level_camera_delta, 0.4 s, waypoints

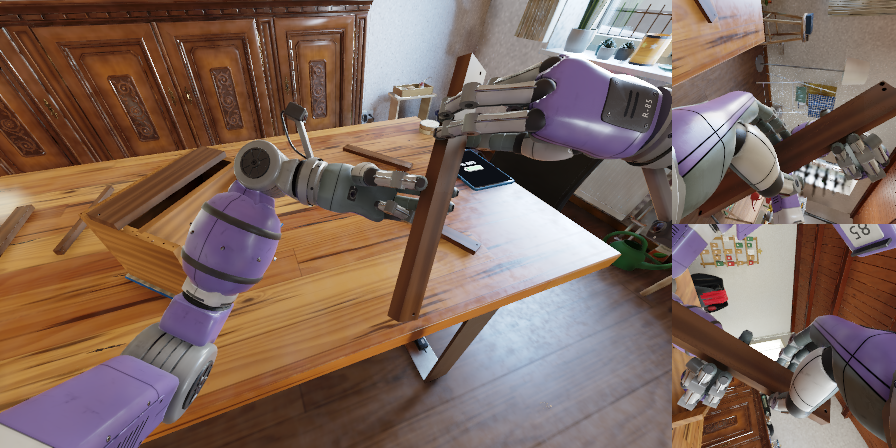R 131 120 274, -62 40 68, -75 -56 -35, 30, tips 14 24 124, 25 69 125, 6 69 125, -10 43 56. L 105 173 240, 62 -39 -68, -74 -58 -34, 47, tips 16 -16 124, 24 -78 125, 6 -78 125, -10 -42 58. Base. Head 11 43. Camera 516, 0 68 73, 100 0 0

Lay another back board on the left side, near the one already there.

R500500500500500500485t504536486i497480494m499483493r500500500 L500500500500500500512t499506500i500494500m500494500r500501508 E499500
